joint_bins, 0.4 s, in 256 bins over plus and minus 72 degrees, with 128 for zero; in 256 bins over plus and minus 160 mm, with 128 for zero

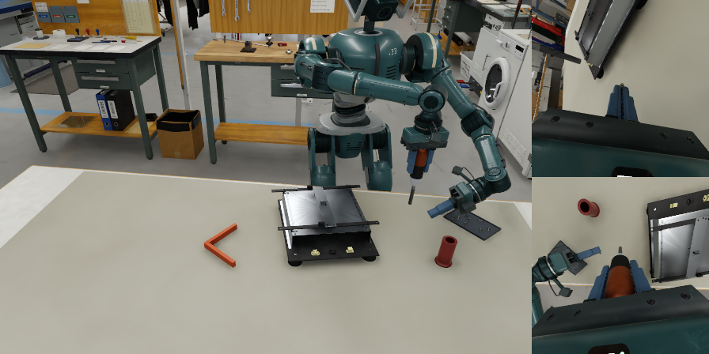R joints 99 4 -99 59 -78 88 54, 551 -1 257, 0 0 -100, 0 -100 0, 34. L joints 48 26 -51 58 109 -69 23, 549 85 84, -1 -85 -53, -32 50 -80, 2. Torso joints 412. Base. Camera 1438 -528 822, -84 9 -53, 11 99 -2

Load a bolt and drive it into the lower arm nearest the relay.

128 128 128 128 128 128 128 0 127 121 129 118 144 128 176 1 129 128 128 128
